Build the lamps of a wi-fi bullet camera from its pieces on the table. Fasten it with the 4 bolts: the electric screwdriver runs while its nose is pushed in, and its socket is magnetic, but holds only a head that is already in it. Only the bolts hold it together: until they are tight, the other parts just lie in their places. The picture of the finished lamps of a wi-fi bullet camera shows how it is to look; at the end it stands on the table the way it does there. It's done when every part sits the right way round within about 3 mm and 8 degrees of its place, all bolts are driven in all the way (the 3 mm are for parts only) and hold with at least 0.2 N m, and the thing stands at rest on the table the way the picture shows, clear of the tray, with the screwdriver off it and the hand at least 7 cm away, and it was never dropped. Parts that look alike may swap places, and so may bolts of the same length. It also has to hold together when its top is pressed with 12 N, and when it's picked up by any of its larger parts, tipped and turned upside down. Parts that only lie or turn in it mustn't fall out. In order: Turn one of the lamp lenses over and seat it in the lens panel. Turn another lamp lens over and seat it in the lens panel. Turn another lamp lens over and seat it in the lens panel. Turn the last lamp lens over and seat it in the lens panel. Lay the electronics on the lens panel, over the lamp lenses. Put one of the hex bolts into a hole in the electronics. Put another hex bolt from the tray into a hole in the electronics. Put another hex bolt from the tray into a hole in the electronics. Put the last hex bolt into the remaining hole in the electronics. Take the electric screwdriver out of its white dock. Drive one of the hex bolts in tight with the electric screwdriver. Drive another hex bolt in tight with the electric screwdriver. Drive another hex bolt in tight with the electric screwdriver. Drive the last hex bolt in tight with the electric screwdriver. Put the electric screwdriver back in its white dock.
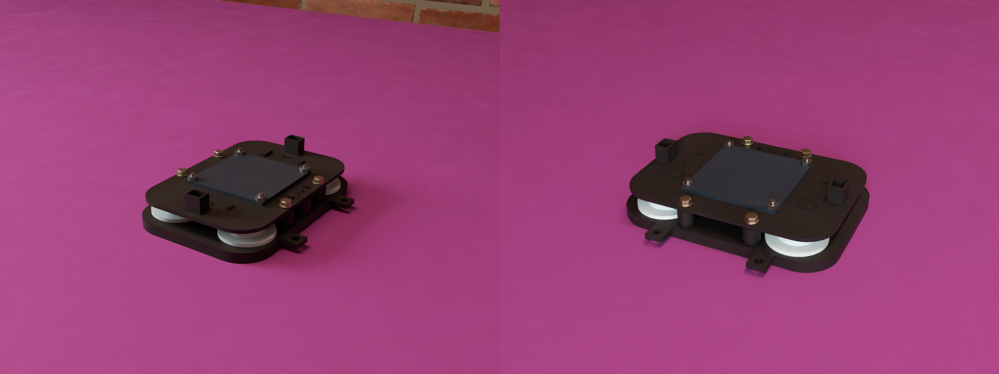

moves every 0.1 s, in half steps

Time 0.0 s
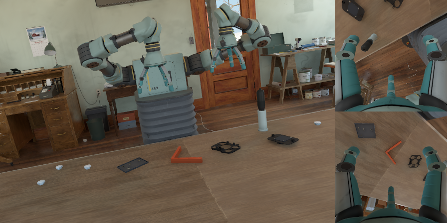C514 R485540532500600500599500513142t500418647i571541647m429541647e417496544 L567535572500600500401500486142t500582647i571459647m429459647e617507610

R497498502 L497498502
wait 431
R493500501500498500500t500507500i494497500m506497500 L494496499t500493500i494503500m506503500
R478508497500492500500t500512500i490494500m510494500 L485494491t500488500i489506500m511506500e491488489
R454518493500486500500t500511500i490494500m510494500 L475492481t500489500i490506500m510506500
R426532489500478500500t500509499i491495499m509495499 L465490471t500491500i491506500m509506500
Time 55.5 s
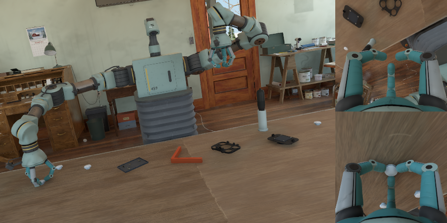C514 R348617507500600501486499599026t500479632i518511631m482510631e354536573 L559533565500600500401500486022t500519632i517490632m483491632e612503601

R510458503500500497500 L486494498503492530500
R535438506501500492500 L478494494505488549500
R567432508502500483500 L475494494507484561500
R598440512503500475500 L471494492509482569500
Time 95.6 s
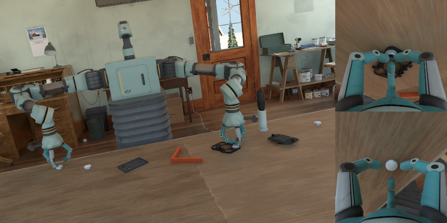C514 R354612541500600501486499599044t500470633i526515632m474515632e308532588 L557613528498600500510500401012t500516631i512493630m488493630e578544595

Lt500503502i505497503m495497503
L500496503t500504502
hold
hold
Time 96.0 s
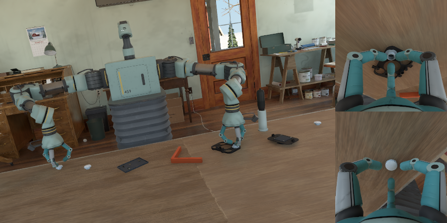C514 R354612541500600501486499599044t500470633i526515632m474515632e308532589 L557613528498600500510500401022t500519633i516490632m484490633e578545596

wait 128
Lt500501500i502500500m499499500
R500506503 L500484503t500502500i502499500m498499500
R498516501 L500464503500502503500t500499500i501500500m499500500
R498526501 L500436503496506508500t500499500i499500500
R498530501 L501410504495510517500m501501500
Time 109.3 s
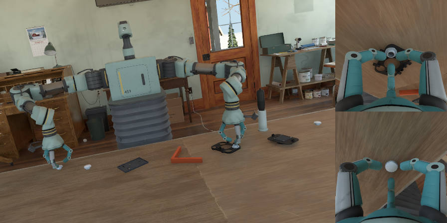C514 R354614541500600501486499599044t500470633i526515632m474515632e308532588 L557609528497600500509500400024t500520633i518490633m482490633e578543596

R498524501 L501388504489518529500
Rt500503500i499499500m501499500 L502372503485526542500
R500504503t500512500i492495500m508495500 L505364503481532550500
Rt500512500i490494500m510494500 L507358502479536554500
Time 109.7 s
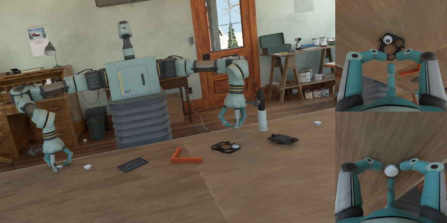C514 R354617541500600501486499599039t500474633i524514632m476514632e308533587 L557592529479598495498495400023t500519633i517490632m483491633e582537601

Rt500501500i498499500m502499500 L501356502478536556500
Rt500500498i498499498m502499498 L492356503476538557500
Rt500501498i496498497m503498497 L471370502473536557500
L449388499470536559500
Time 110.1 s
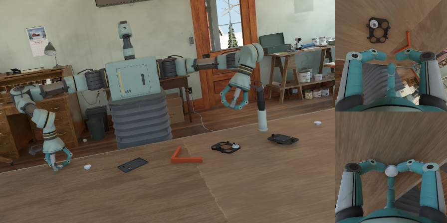C514 R354617541500600501486499599028t500479631i519511631m481511631e308533587 L555570528450586491483480404023t500519633i517490632m483491633e583532604

Ri497498499 L419416497466532557500
Rt500502499 L392444495462530558500
L374470497460526556500
L365488496460522556500
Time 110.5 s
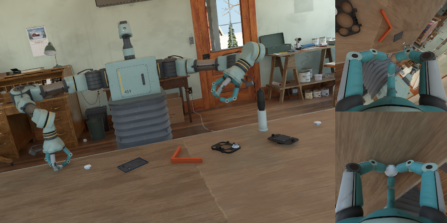C514 R354617541500600501486499599026t500479631i518510631m481510631e308533587 L540559528425565487477456413022t500519633i517490632m483491633e583536604

L368508497460522556500
L376524498459520558500
L398556499456518557500
L422588498455514556500
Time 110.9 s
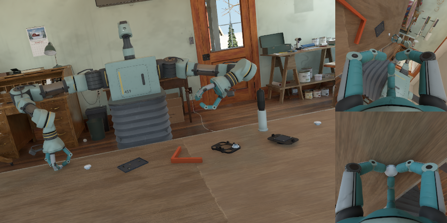C514 R354617541500600501486499599026t500480631i518510631m481510631e308533587 L520561527408537486484433428022t500519633i517490632m483491633e581549605

L450610498457508552500
L476616498460504546500
L493600501468502537500
L500578503477502528500
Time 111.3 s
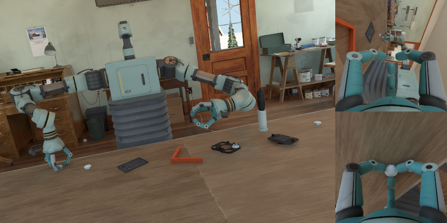C514 R354617541500600501486499599026t500480631i518510631m481510631e308533587 L514577526401509486501417444022t500519633i517490632m483491633e576566605

L500550503484502518500
L500526503
hold
hold
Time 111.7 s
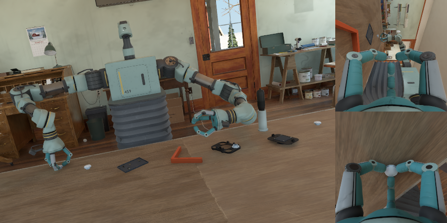C514 R354617541500600501486499599026t500480631i518510631m481510631e308533587 L514583526401500486507414450022t500519633i517490632m483491633e572572604

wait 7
Rt500501500
Rm503499499
hold
hold
Rt500502500i497498499
Rm504499499
hold
R500494503t500502499 L496498501
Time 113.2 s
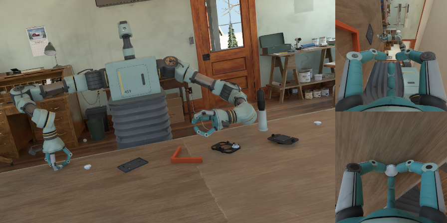C514 R354617541500600501486499599026t500480632i518511631m482511631e308533587 L514584526401500486507414450022t500519633i517490632m483491633e572572604

R500476503500500497500 L482496499
R508454501501500494500i496498498 L465496497
R533436497501500489500m503498498 L449494494
R565430492504500479500 L442496494
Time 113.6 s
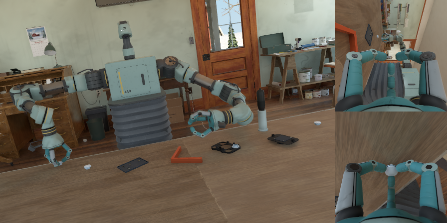C514 R356611541503600501487499599025t500480632i518510631m482511632e308532589 L509583525401500486507414450022t500519633i517490632m483491633e572573604

R597442490505500468500 L445496495
R620454488505500458500 L456498496
R633464488507500454500e526498452 L473498498
R639468486507500454500
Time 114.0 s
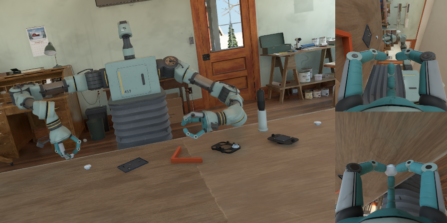C514 R374604539524597504486499599025t500480631i518510631m482510631e310531584 L503583524401500486507414450022t500519633i517490632m483491633e570575603

R640472484507500454500
R640476484507500454500
R641478486507502454500
R641476486504502454500e541524442
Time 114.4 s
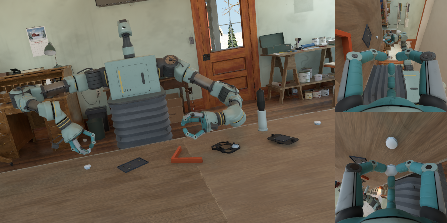C514 R394601536543590508486499599025t500480631i518510631m482510631e315533575 L502583524401500486507414450022t500519633i517490632m483491633e569574602

R641476486504502454500 L500496503
R640474484504500454500
R640472484507500454500
R639474486507500454500
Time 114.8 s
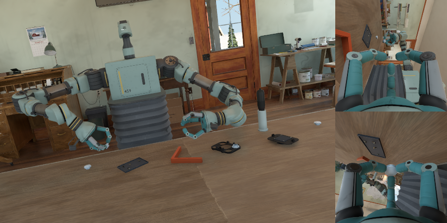C514 R419596533566575510486499599024t500480631i517510631m482510631e322538566 L502583525401500486507414450022t500519633i517490632m483491633e570575603

R640478487505502455500
R641480489505502455500t500503499i496498498m504498498
R641480489505502455500t500502500i497499499m503499499
R640480487505500455500e577574452
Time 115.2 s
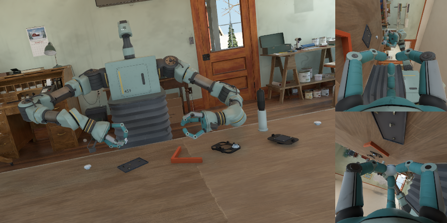C514 R439593531580559512486499599023t500481631i517510631m483510631e331547558 L503583525401500486507414450022t500519633i517490632m483491633e570575603

R640478487507500454500t500502500i496498499m504498499
R639478486507502454500t500502499
R641478486507502454500
R641478486504502454500
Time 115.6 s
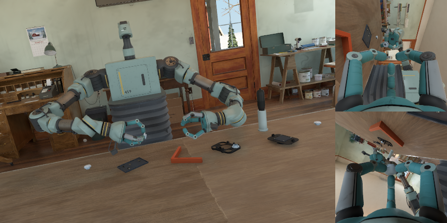C514 R461590528591538514485499599023t500481632i516510632m483510632e344559552 L503583525401500486507414450022t500519633i517490632m483491633e570575603

R641478489505502455500
R638478488505502455500
R628478489505502458500
R614480490506502462500
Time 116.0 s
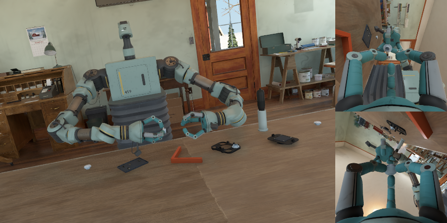C514 R485586526598513515485500599022t500481632i516510632m483510632e363575550 L503583525401500486507414450022t500519633i517490632m483491633e570575603

R591484493504502469500
R566488497503502478500t500503498i497498498
R539492498m504498498
hold
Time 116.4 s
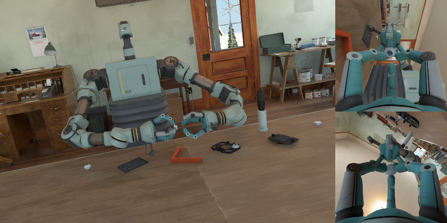C514 R495584525599501514486500599022t500481632i516510632m483510632e376583552 L503583525401500486507414450022t500519633i517490632m483491633e570575603

hold
hold
Rm503498498
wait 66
L497498502500502500500
L492498499500510500500
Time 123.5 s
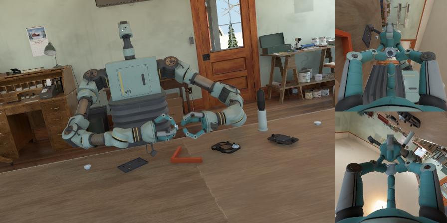C514 R496584524599501514486500599022t500481632i516510632m483510632e377584552 L503583525401500486507414450022t500519633i517490632m483491633e570575603

L483500495500520500500
L477500493500524500500
L474502493500524497500
L472500497500518497500
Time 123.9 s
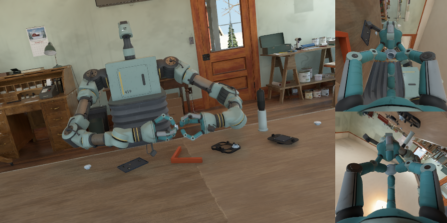C514 R496584524599501514486500599022t500481632i516510632m483510632e377584552 L500584524400500497502414449022t500519633i517490632m483491633e566575596

R498496504 L474498500
L480498503
hold
hold
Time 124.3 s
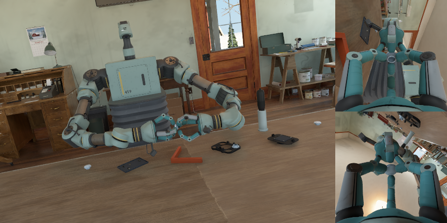C514 R496584525599501514486500599022t500481632i516510632m483510632e377584552 L497584524400501501499414449022t500519633i517490632m483491633e564574593

hold
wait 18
L497496502
L496494501498498501500
hold
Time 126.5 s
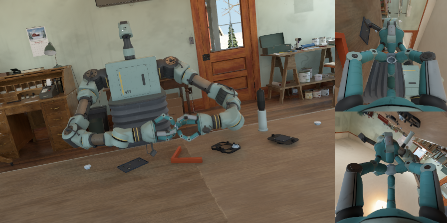C514 R496584525599501514486500599022t500481632i516510632m483510632e377584552 L497584524400500501499414450022t500519633i517490632m483491633e564575593

L493496501
hold
hold
hold
Lt500496500i497502500m504502500
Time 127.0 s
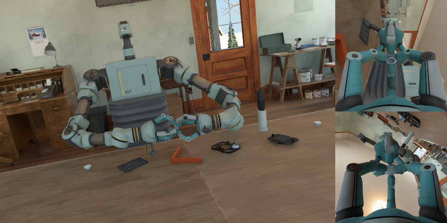C514 R496584525599501514486500599022t500481632i516510632m483510632e377584552 L496584523400500500500413450022t500519633i517490632m483491633e564575593

Li496503500
Lt500496500i496503500m501500500
Rm504498498 Lt500500499i499501499m502501498
hold
L496496501
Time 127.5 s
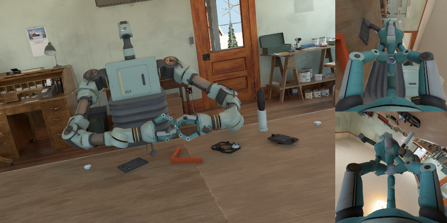C514 R496584525599501514486500599022t500481632i516509632m483510632e377584552 L496584524400500501500413450018t500517632i514492632m485491632e564575593

L494496502
hold
L494496502
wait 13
L494496502
hold
hold
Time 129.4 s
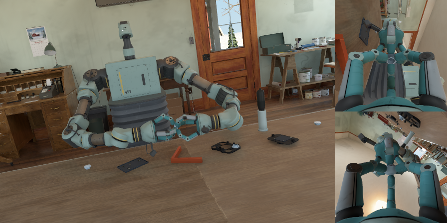C514 R496584525599501514486500599022t500481632i516509631m483510632e377584552 L496584524400500500500413450017t500517632i514492632m485491632e564575593

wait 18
Rm503498498
Rt500499499i500500499m500500499
Rt500493501i506503500m494503500
Rt500490501i509505501m491505501
Rt500490502i509505502
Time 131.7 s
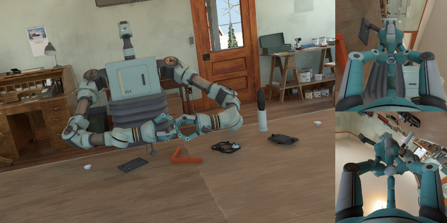C514 R496584525599501514486500599032t500475632i520511631m479512631e377584552 L495584524400500500500413450017t500517632i514492632m485491632e564575593

hold
Rt500498500 Lm501501500
Ri501501500
R493496501 L502496503502500499500
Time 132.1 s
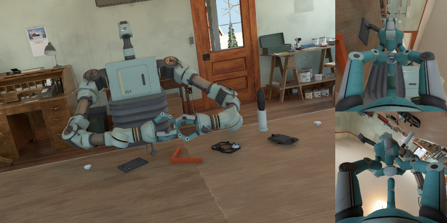C514 R496584525599501514486500599044t500470633i526515633m475515632e377584552 L495584524400500501500413450018t500517632i514492632m485492632e564575593

R476496498500500503500 L518496504502500496500i498500499m502501499
R455496497499500506500 L536498504503500490500t500499500
R425498495499500508500 L555502502501500479500
R399502495498500517500 L564506501501500466500
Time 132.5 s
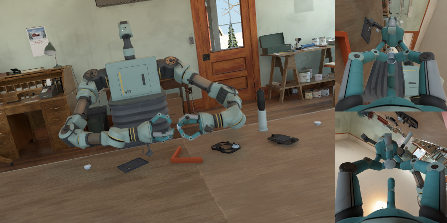C514 R493584524599502514486500599044t500470633i526515633m475515632e372582552 L499584524400503501497414449017t500517632i514492632m485492632e566573594

R382504498496500534500 L567510498503500452500
R370506503492498552500 L567516498504498441500
R362510506491500563500 L570520499505498432500i499501500
R358516507491500566500 L571522500505498428500
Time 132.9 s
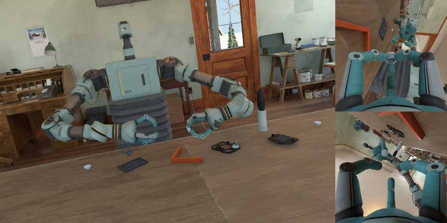C514 R475586524597520514486500599044t500470633i526515633m474515632e354568550 L509587523404527501477418448017t500517632i514492632m485492632e571563594

R357520508491500566500 L571522500505498425500
R355522509491500566500 L573524499505496425500
R357522508492498567500 L572524497503496426500
R358522510492500567500 L570526499505496428500t500499499
